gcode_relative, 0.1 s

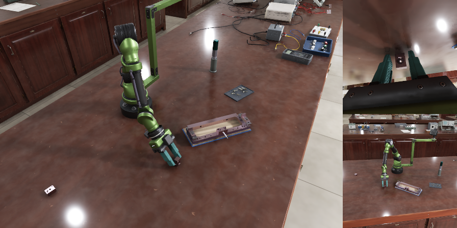R 364 -209 780, 61 -2 -79, 3 100 0, 38. Camera 727 -774 1572, -42 65 -63, 85 53 -2

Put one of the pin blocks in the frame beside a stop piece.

G91 G1 X0.0 Y0.0 Z0.0 A0.0 B0.0 C0.0 S0.0
